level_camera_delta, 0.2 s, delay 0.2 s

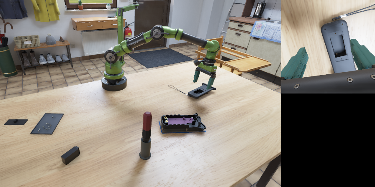R 379 483 933, -10 99 -6, -55 0 83, 90. Camera 584, 2 52 86, 100 -3 0

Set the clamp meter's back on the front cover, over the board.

R536512561507487489500
